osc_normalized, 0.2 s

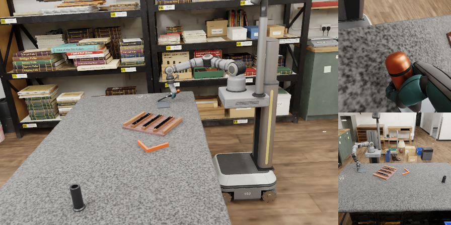R 526 -142 30, 11 -40 -91, -29 86 -41, 0, tips 13 33 102, 17 39 104, 3 35 101. Base. Camera 506 2025 743, 3 -93 -36, -100 -1 -6

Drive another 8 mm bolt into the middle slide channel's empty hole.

[0.006, 0.041, 0.048, 0.000, 0.000, 0.000, 1.00, 0.000, 0.000, 0.000, 0.000, 0.000, 0.000, 0.000, 0.000, 0.000, 0.000, 0.000, 0.000]
